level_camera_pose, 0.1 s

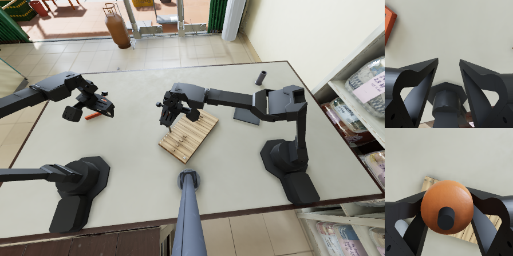R -115 515 342, -31 95 8, 25 0 97, 38. L -385 502 360, 0 100 1, 92 1 -39, 34. Head -6 60. Camera 652, 0 87 50, 100 0 0
R471629335469595508525500597038 L404626340500600501592501461034 E500500

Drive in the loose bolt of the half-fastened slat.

R472629335466594508525500597033 L404626340500600501592501460033
